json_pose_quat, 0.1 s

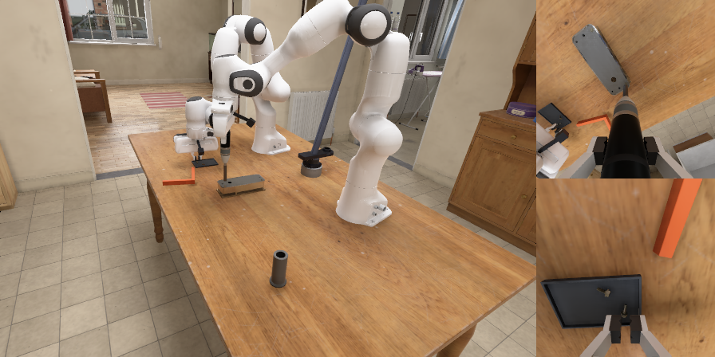R 469 -297 39, 0 0 -100, 99 -11 0, 9. L 465 40 251, 0 0 -100, 56 83 0, 37. Camera 879 1028 630, -47 -76 -45, -87 50 6
{"right": {"position": [0.469, -0.297, 0.039], "rotation": [0.001, -0.745, -0.667, -0.001], "gripper": 0.009}, "left": {"position": [0.465, 0.040, 0.251], "rotation": [0.000, 0.294, 0.956, -0.002], "gripper": 0.037}}

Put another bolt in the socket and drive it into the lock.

{"right": {"position": [0.469, -0.297, 0.033], "rotation": [0.001, -0.739, -0.673, -0.001], "gripper": 0.010}, "left": {"position": [0.465, 0.040, 0.253], "gripper": 0.027}}
